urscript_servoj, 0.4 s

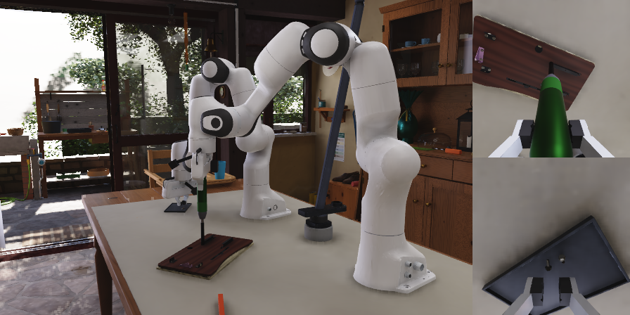R joints -50 16 3 161 -11 3 32, 317 -604 31, 1 0 -100, 93 38 1, 15. L joints 26 11 26 124 -8 45 28, 413 -77 219, 3 -1 -100, -49 -87 -1, 33. Camera 863 1145 487, -42 -90 -14, -90 43 -1
servoj([-0.8708, 0.2709, 0.0580, 2.8167, -0.1926, 0.0576, 0.5621]) # right
rq_move(208) # right
servoj([0.4540, 0.1884, 0.4484, 2.1687, -0.1411, 0.7820, 0.4811]) # left
rq_move(151) # left

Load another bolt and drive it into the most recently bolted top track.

servoj([-0.8531, 0.2860, 0.0422, 2.8135, -0.1677, 0.0446, 0.6066]) # right
servoj([0.4543, 0.1869, 0.4483, 2.1693, -0.1424, 0.7814, 0.4819]) # left
rq_move(255) # left
